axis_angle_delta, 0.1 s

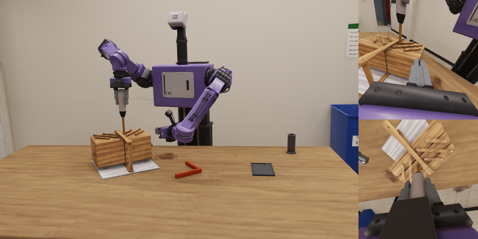R 494 -145 1068, 1 -1 -100, 26 -96 1, 35. L 512 59 939, -49 -86 -15, -87 50 0, 2. Base. Camera 1859 765 1324, -89 -39 -21, -40 92 -4

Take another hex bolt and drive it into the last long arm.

right position: 0.0 0.0 -0.3; rotation: 0.66 0.74 -0.12 0.4; gripper: 0.1
left position: 0.1 0.0 0.0; gripper: 0.0
base: 0.0 0.0 0.0
